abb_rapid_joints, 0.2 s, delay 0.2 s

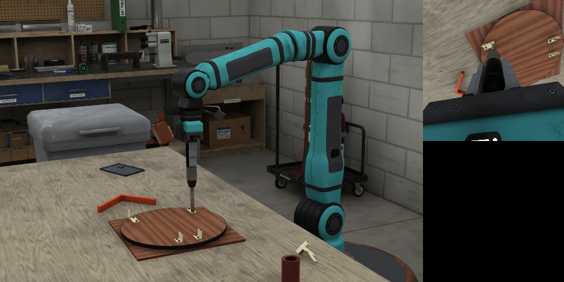R joints -12 -7 109 0 77 21, 572 106 177, 1 0 -100, 17 98 1, 31. Camera 1220 1724 644, -39 -89 -23, -91 41 -2
MoveAbsJ [-11.5,-6.8,109.3,0.4,77.4,21.5], vmax, fine, tool0;
g_MoveTo 30.7;

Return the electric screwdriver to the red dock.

MoveAbsJ [-12.9,-6.9,104.4,0.2,82.5,22.9], vmax, fine, tool0;
g_MoveTo 0.0;
